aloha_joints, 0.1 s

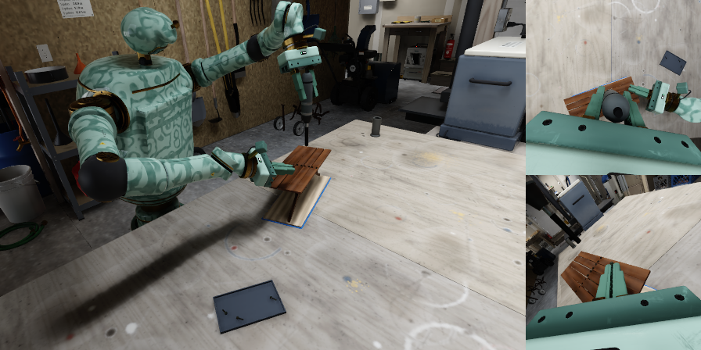R joints 96 49 -106 118 7 -33 -66, 581 -76 175, 70 63 -34, 56 -78 -29, 2. L joints 120 12 -80 68 127 -104 51, 619 8 373, 31 -26 -91, -64 -77 0, 31. Torso joints 243. Base. Camera 782 -847 601, -30 82 -48, 95 31 -6
[2.101, 0.210, -1.401, 1.178, 2.212, -1.814, 0.885, 0.28, 1.682, 0.851, -1.850, 2.053, 0.129, -0.568, -1.155, 0.02, 0.243, 0.000, 0.000, 0.000]

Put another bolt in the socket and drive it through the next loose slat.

[2.102, 0.211, -1.401, 1.178, 2.214, -1.815, 0.886, 0.00, 1.588, 0.802, -1.772, 2.003, -0.145, -0.484, -1.221, 0.00, 0.244, 0.000, 0.000, 0.000]
